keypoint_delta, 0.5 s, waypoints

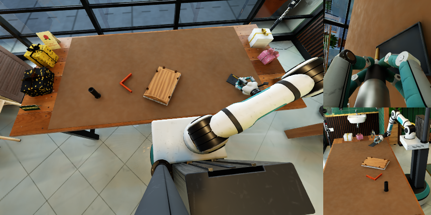R 615 773 539, -12 45 89, -49 75 -44, 20, tips 0 -21 143, 17 -6 141, 9 12 140, -11 13 141, -19 -6 142. Base. Camera 837, 0 92 38, 100 0 0

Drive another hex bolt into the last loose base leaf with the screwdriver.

R500499497492511493507489506t498518489i478505485m488483485r513481484l526505481 B500500500
